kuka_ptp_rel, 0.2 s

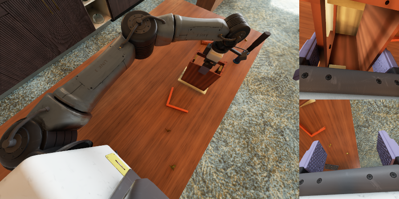R joints 104 34 -77 77 -83 112 -135, 589 -231 368, 0 0 -100, 0 -100 0, 94. L joints 97 7 -101 54 -78 86 -38, 659 31 182, 0 0 -100, -99 -10 0, 88. Torso joints 232. Base. Head 39 69. Camera 203 35 595, 28 23 -93, 63 -78 0

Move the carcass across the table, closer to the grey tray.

L: PTP_REL {A1 0.34, A2 0.61, A3 0.65, A4 2.23, A5 -0.29, A6 0.16, A7 -10.27}
L: GRIP(78.0)
